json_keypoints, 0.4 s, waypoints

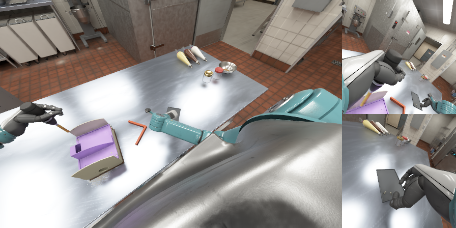R 422 -260 63, 34 -3 -94, -1 -100 3, 16, tips 17 24 107, 17 67 108, 7 43 74. L 558 145 322, -30 -93 -22, -94 32 -7, 0, tips 15 -44 122, 21 -47 125, 5 -40 121. Base. Head -36 55. Camera 103 -43 665, 46 -34 -82, -59 -80 0
{"right": {"points": [381.4, -256.0, 175.8, 422.1, -241.5, 62.4, 421.6, -277.8, 63.4], "thumb": [16.8, 24.0, 106.9], "index": [17.1, 67.4, 108.3], "middle": [6.6, 43.3, 73.7]}, "left": {"points": [594.8, 255.9, 348.7, 549.0, 148.0, 321.2, 567.9, 141.5, 322.5], "thumb": [14.8, -43.8, 121.9], "index": [21.2, -47.3, 124.6], "middle": [4.8, -39.7, 121.3]}, "base": [0.0, 0.0, 0.000], "head": [-0.636, 0.958]}

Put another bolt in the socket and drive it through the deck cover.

{"right": {"points": [364.7, -228.5, 165.2, 418.5, -245.4, 58.5, 407.0, -267.0, 59.0], "thumb": [17.4, 31.7, 106.5], "index": [18.0, 59.7, 108.3], "middle": [6.6, 43.3, 73.3]}, "left": {"points": [594.7, 255.9, 350.0, 549.0, 148.2, 321.9, 567.9, 141.7, 323.2], "thumb": [27.8, -74.6, 104.1], "index": [17.3, -13.7, 100.7], "middle": [5.2, -33.4, 117.1]}, "base": [-0.2, 0.0, 0.000]}
